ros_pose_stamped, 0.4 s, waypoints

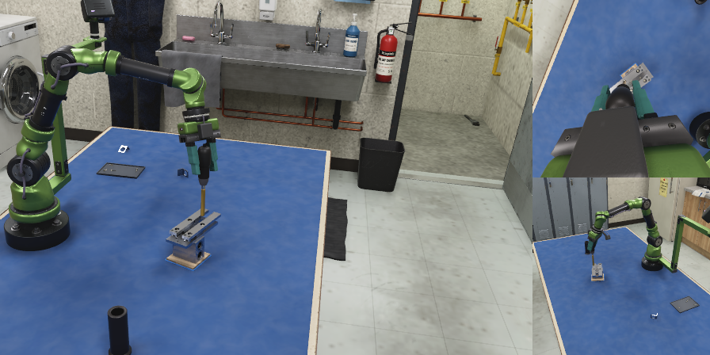R 478 10 265, 23 -26 -94, -74 -67 0, 40. Camera 770 -1210 832, -10 90 -42, 99 14 6
pose: {position: {x: 0.4776, y: 0.0096, z: 0.2646}, orientation: {x: 0.899, y: -0.401, z: 0.159, w: 0.072}}
gripper: {position: 0.0400}

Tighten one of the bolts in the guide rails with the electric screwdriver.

pose: {position: {x: 0.4760, y: 0.0107, z: 0.2533}, orientation: {x: 0.900, y: -0.401, z: 0.158, w: 0.070}}
gripper: {position: 0.0300}
